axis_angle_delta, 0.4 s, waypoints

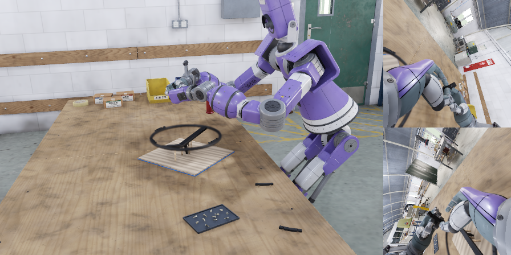R 598 -36 259, -1 100 0, 93 1 -37, 17, tips 15 24 124, 15 70 125, 7 43 74, -10 40 66. L 604 -4 277, 0 -100 0, -93 0 37, 1, tips 18 -34 106, 19 -56 108, 7 -44 66, -10 -42 59. Base. Camera 745 1621 646, -12 -94 -32, -99 14 -4

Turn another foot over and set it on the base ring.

right position: -0.1 2.5 0.2; rotation: 0.84 -0.50 -0.20 6.2; gripper: 1.7; thumb: 0.0 0.0 0.0; index: 0.0 0.0 0.0; middle: 0.0 0.0 0.0; ring: 0.0 0.0 0.0
left gripper: 0.0; thumb: 0.0 -0.4 -0.2; index: 0.0 0.3 -0.2; middle: 0.0 0.0 0.0; ring: 0.0 0.0 0.0
